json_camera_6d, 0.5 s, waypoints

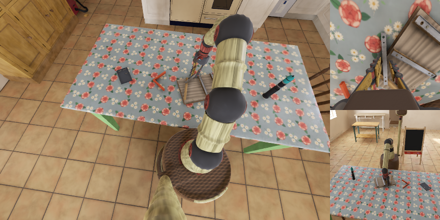R 233 -282 1013, -13 52 84, 72 63 -27, 26. Base. Camera 1623, 0 -40 -92
{"arm": {"position": [0.233, -0.282, 1.013], "rotation": [0.676, -0.575, 0.461, 0.724, 0.632, -0.275], "gripper": 0.026}, "base": [0.000, 0.000, 0.000]}

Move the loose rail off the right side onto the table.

{"arm": {"position": [0.231, -0.277, 1.023], "rotation": [0.672, -0.578, 0.463, 0.729, 0.628, -0.274], "gripper": 0.026}, "base": [0.000, 0.000, 0.000]}
